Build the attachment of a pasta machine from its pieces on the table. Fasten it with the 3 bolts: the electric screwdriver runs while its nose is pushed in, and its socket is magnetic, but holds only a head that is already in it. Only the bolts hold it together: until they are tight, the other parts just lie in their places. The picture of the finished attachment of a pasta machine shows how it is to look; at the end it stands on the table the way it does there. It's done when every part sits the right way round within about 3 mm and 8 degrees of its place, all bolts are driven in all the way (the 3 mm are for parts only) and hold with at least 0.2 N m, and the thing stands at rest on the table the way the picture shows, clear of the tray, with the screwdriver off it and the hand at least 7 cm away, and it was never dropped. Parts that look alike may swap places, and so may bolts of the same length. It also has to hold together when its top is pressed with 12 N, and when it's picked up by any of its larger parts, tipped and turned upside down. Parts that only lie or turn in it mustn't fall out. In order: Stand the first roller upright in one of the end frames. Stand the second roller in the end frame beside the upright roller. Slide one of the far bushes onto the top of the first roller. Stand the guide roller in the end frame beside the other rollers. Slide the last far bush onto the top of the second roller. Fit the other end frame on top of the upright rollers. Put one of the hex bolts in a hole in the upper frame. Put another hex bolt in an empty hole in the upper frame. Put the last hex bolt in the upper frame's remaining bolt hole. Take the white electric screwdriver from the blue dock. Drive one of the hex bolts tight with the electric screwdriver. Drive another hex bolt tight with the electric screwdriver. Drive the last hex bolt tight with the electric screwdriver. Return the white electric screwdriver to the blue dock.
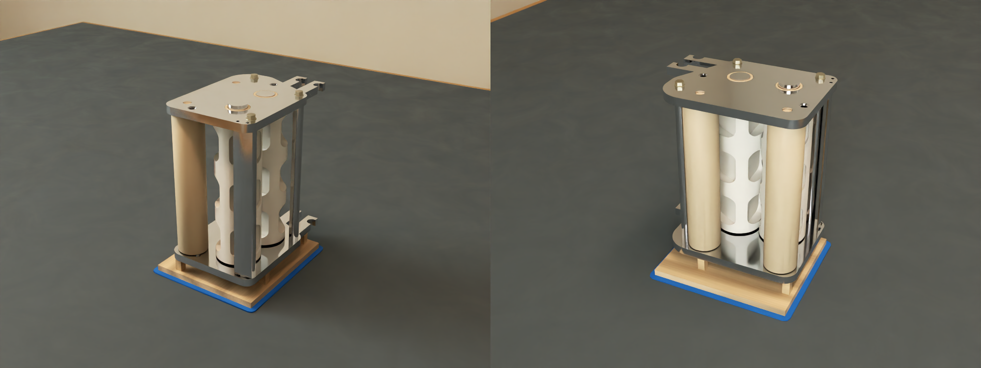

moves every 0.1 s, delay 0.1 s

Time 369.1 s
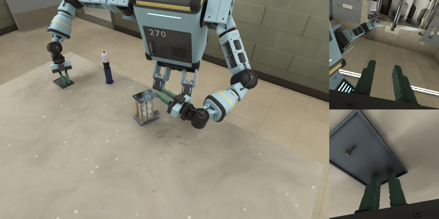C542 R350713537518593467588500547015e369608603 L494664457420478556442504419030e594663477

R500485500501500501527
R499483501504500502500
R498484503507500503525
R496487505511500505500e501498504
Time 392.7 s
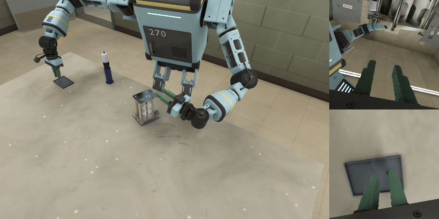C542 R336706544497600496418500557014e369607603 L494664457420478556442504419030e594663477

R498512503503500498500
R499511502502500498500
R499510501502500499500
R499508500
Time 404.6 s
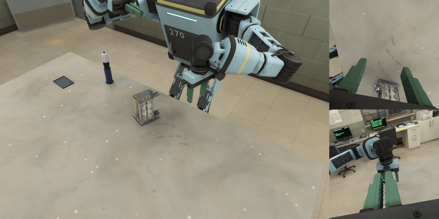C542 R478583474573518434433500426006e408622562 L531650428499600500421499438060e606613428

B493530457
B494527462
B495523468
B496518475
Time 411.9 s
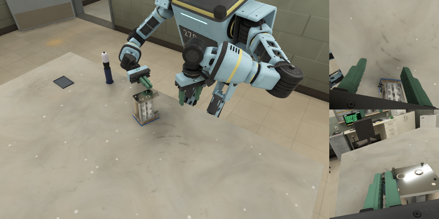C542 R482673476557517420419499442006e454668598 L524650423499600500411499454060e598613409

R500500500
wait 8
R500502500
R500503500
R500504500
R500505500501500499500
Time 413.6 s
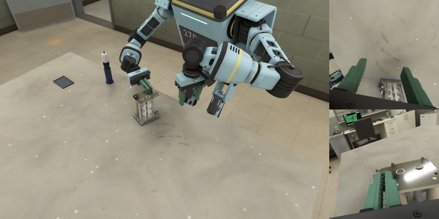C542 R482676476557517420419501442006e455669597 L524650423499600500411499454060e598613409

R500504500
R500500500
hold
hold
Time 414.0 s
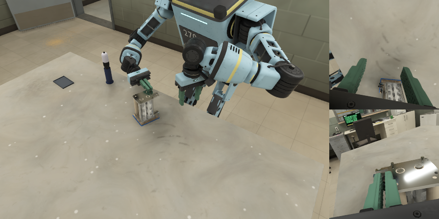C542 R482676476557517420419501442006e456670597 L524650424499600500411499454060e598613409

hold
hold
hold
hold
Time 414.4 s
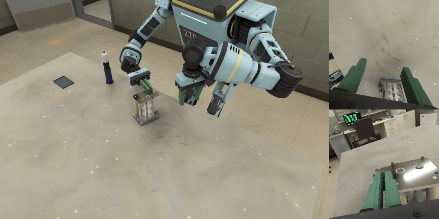C542 R482676476557517420419501442006e456669597 L524650423499600500411499454060e598613409

hold
R500500501500500500514
R499500501500500500506
hold
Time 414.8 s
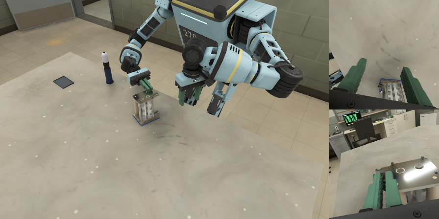C542 R482676476557517420419501442016e456669597 L524650423499600500411499454060e598613409

R500500500
R500500500
R499499501
R498498503500500500506
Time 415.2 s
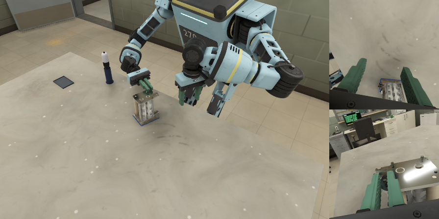C542 R482676476557517420419501442012e456669598 L524650423499600500411499454060e598613409

R496495506
R494492508500499500515
R492487510
R491484512
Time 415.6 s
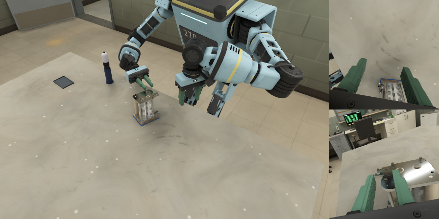C542 R479673480558517420419501441030e454667600 L524650423499600500411499454060e598613409

R491482512
R492483511
R494486509
R496492506
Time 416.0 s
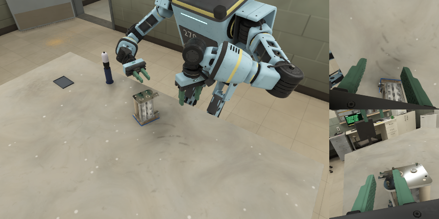C542 R476666484558517420419501441030e452664604 L524650424499600500411499454060e598613409

hold
R500499500
hold
hold
hold
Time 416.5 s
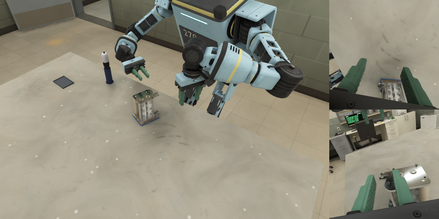C542 R476665485558517420419501441030e451663605 L524650423499600500411499454060e598613409

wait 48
R499500500500500500508
R497498502501501501500
R494495505503501503506
R490492509507500505500
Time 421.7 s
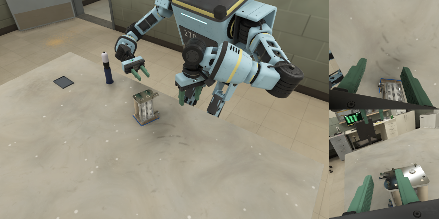C542 R475664486557519420419500442043e451662606 L524650423499600500411499454060e598613409

R485489514511500506506
R480488519513500507500
R477488522515500509507
R474489524516501510500
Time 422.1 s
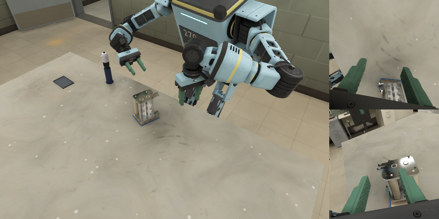C542 R468660492554537425419502442056e444652610 L524650423499600500411499454060e598613409

R472490525516501510505
R471493526516501509500
R470496526516501509506
R470497527516501510500
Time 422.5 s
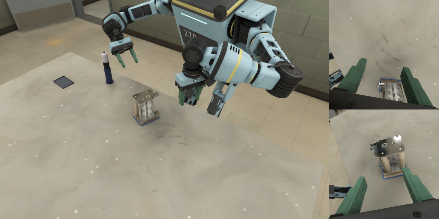C542 R455656503546561436417504444067e438638614 L524650423499600500411499454060e598613409

R470497528516500510500
R469497529516501510500
R469497528516501510500
R470498528516501510500
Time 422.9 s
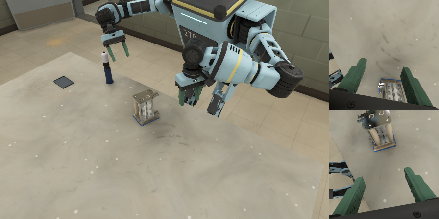C542 R440655517533583454416504446068e435628616 L524650424499600500411499454060e598613409

R471501528516501510505
R472502527516501510500
R472501526516502511497
R472500526516502511500
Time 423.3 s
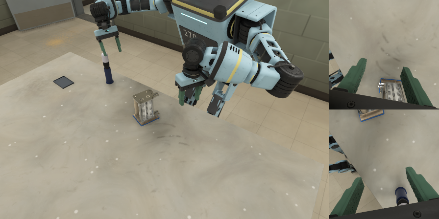C542 R429655527521594472414504449073e434624616 L524650424499600500411499454060e598613409

R473500525515501511500
R477499522514501510500e497491497
R480499519512501508500
R485500514509501506500
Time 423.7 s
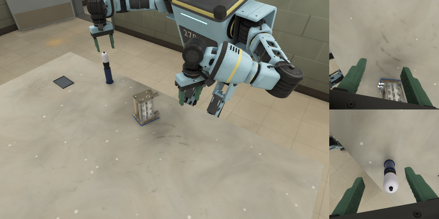C542 R418655538505600493413501451070e433621615 L524650423499600500411499454060e598613409

R491501509506501504500
R496500505503500502500
R499500501501500501500
hold
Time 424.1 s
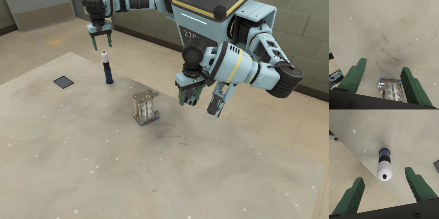C542 R415655541500600500412500452070e433620614 L524650423499600500411499454060e598613409

hold
hold
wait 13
R500501501500500500493
R499502502
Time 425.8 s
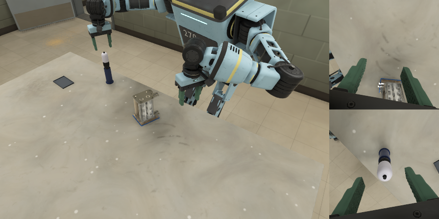C542 R415655541500600500412500452070e433620614 L524650423499600500411499454060e598613409

R499503503500500500488
R498505504
R498507505500500500497
R497511507
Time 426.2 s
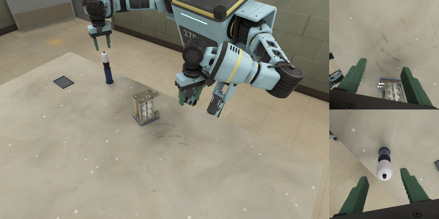C542 R414657543500600500412500452052e433620615 L524650423499600500411499454060e598613409

R497516507
R498524506
R498530505
R499534502
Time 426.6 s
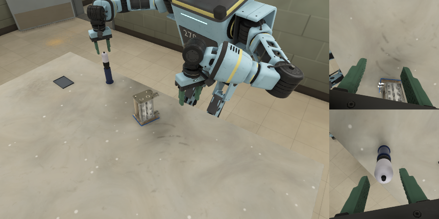C542 R413665545500600500412500452052e434621618 L524650423499600500411499454060e598613409

R500535500
R501530499
R500521499
R500512500
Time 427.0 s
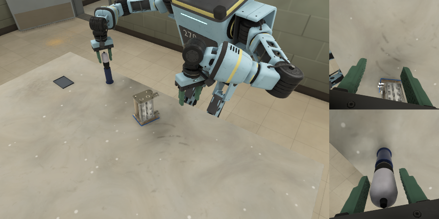C542 R413678545500600500412500452052e436625619 L524650423499600500411499454060e598614409

R501507501
R500504501
hold
hold
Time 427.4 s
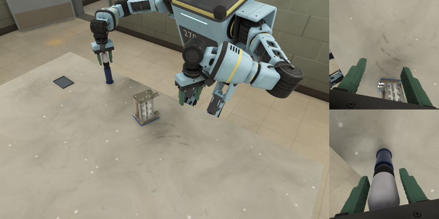C542 R413681546500600500412500452052e436627619 L524650423499600500411499454060e598613409

R500500500500500500460
R500500500500500500460
R500500500500500500460
R499500500500500500490
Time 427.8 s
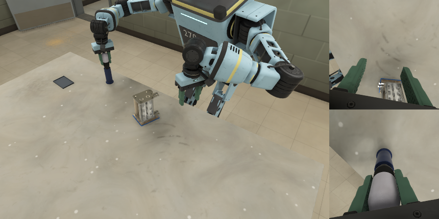C542 R413682546500600500412500452036e436627619 L524650424499600500411499454060e598613409

R499500500500500500490
R499500500500500500490
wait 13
R499499500
R499496499
R499490500
R500481500
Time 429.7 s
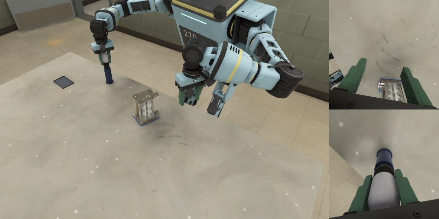C542 R413681546501600500412501452036e436627619 L524650423499600500411499454060e598614409

R501470500
R500460500
R501454499
R503453496
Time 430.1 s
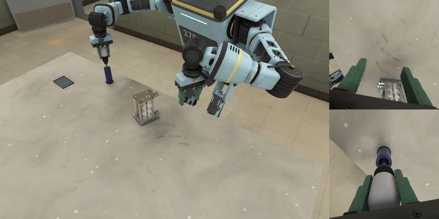C542 R413669546500600500412500452036e435623619 L524650423499600500411499454060e598613409

R508456491e494487488
R515461485e492485485
R523468478e491481481
R529477472e491479478
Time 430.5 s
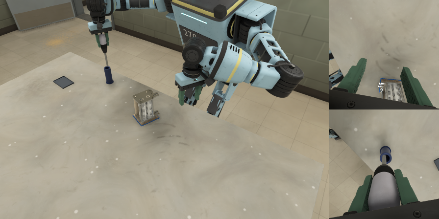C542 R416650542500600500412500452036e433617615 L524650423499600500411499454060e598613409

R533481467e492478473
R535487465e492480469
R535489463e493484465
R536491462e495483462
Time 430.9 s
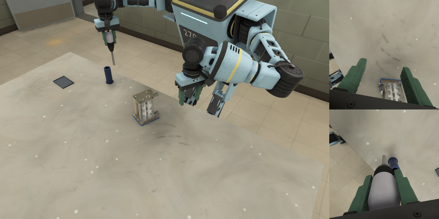C542 R432642527500600501412500452036e428607599 L524650423499600500411499454060e598614409

R537491462
R537493463e500489458
R536495462
R535497463
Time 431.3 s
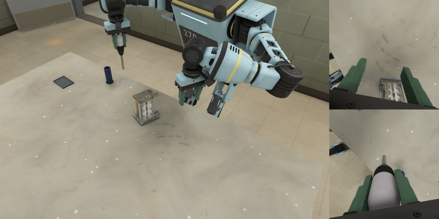C542 R446639513500600501412500452036e428603585 L524650424499600500411499454060e598613409

R536501463
R537501463
R537502463
R536504464
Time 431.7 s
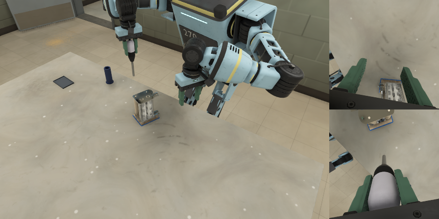C542 R462639496500600501412500452036e431601565 L524650423499600500411499454060e598613409

R534506467e516497461
R530507471
R524505477
R517503484
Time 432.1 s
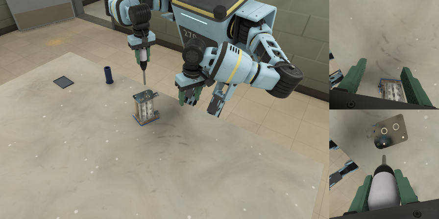C542 R476642482500600501412501452036e438601547 L524650423499600500411499454060e598614409

R510503491
hold
hold
R500499500
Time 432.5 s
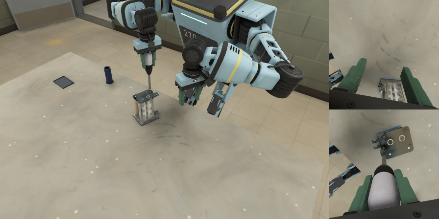C542 R481644477500600500412500452036e441601542 L524650423499600500411499454060e598613409

hold
hold
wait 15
R500500500
R500502500499500500500
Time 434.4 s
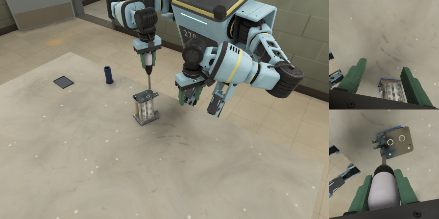C542 R481644477500600500412500452036e441601542 L524650423499600500411499454060e598613409

R500504500499499499500
R500505500
R500505500
R500506500
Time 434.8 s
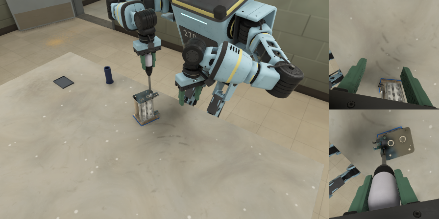C542 R481645477501600499413501451036e441602543 L524650423499600500411499454060e598613409

R500506500
R500505500
hold
hold
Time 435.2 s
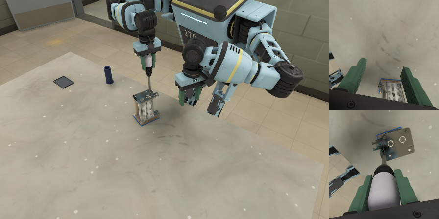C542 R481646477501600499413500451036e441603543 L524650424499600500411499454060e598613409

R500504500
R500505500
hold
hold
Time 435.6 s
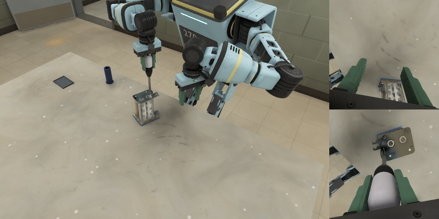C542 R481647477501600499413500451036e441603543 L524650424499600500411499454060e598613409

R500505500
hold
hold
hold
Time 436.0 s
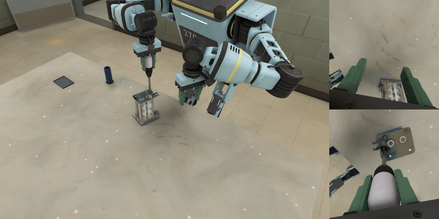C542 R481647477501600499413500451036e441603543 L524650424499600500411499454060e598613409

R500505500
hold
hold
R500505500
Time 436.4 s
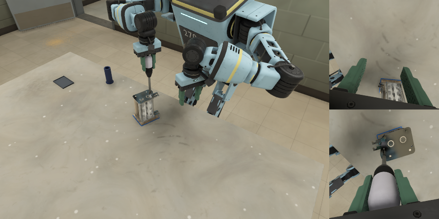C542 R481647477501600499413501451036e441603543 L524650424499600500411499454060e598613409

hold
hold
R500505500
hold
